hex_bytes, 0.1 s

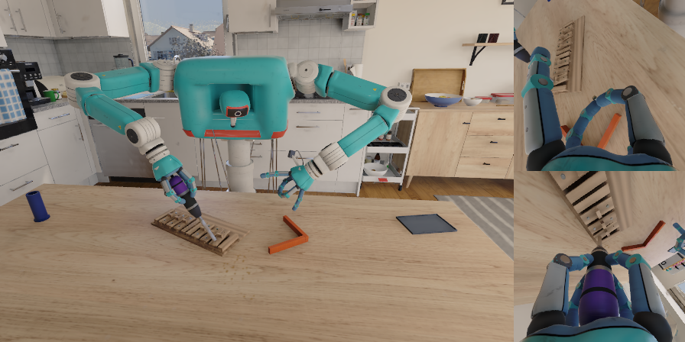R -209 378 695, 49 85 -19, 83 -52 -20, 29, tips 0 -21 123, 21 0 122, 0 22 122, -22 0 122. L 63 436 816, -77 63 9, 4 -10 99, 0, tips 0 4 111, 83 0 118, 0 -7 111, -84 0 117. Base. Camera 535, -1 40 92, 100 2 0

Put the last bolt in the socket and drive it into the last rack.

800800800800800800E358008008008008007F38008008007F380080081B8078157F3810886FFF800800800800800800800800800800800800800800800
